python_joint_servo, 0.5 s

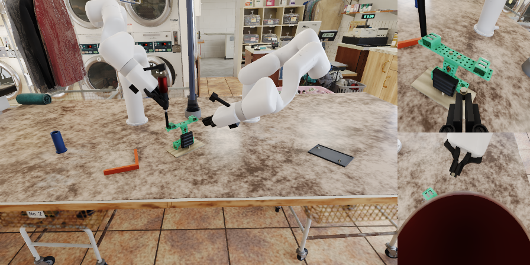R joints 36 -20 -19 141 43 51 83, 419 -105 252, 2 66 -75, 100 -4 0, 29. L joints -63 59 78 129 5 54 -92, 407 82 144, -45 -78 -44, -89 39 22, 3. Camera 1271 55 525, -89 -2 -45, 0 100 -3
right.servo_j([0.635, -0.343, -0.333, 2.462, 0.758, 0.890, 1.456])
right.gripper.move(0.029)
left.servo_j([-1.091, 1.029, 1.361, 2.259, 0.096, 0.943, -1.607])
left.gripper.move(0.003)

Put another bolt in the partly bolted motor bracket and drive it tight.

right.servo_j([0.636, -0.340, -0.331, 2.467, 0.759, 0.885, 1.455])
right.gripper.move(0.000)
left.servo_j([-0.881, 1.274, 1.345, 2.201, 0.095, 0.799, -1.800])
left.gripper.move(0.000)
